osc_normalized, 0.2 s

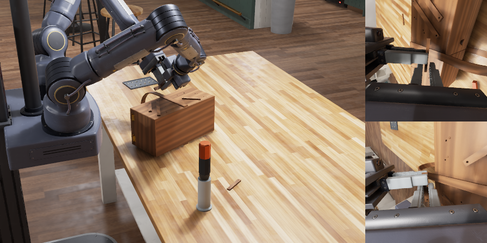R 438 62 967, -30 64 -71, 30 -64 -71, 10. L 454 83 965, 30 -63 -71, -30 65 -70, 13. Base. Camera -92 -1621 1673, 30 85 -44, 94 -34 -1

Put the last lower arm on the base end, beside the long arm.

[0.000, 0.000, 0.000, 0.000, 0.000, 0.000, 0.99, 0.002, -0.003, 0.004, 0.000, 0.000, 0.000, 0.63, 0.000, 0.000, 0.000]
